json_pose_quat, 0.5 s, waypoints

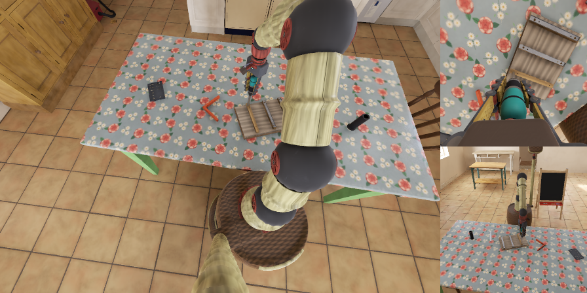R 587 -187 933, 1 -1 -100, -95 -33 0, 34. Base. Camera 35 170 1632, 38 -13 -92, -31 -95 0
{"arm": {"position": [0.587, -0.187, 0.933], "rotation": [0.003, 0.814, -0.580, 0.007], "gripper": 0.034}, "base": [0.000, 0.000, 0.000]}

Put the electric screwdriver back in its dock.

{"arm": {"position": [0.587, -0.187, 0.934], "gripper": 0.000}}
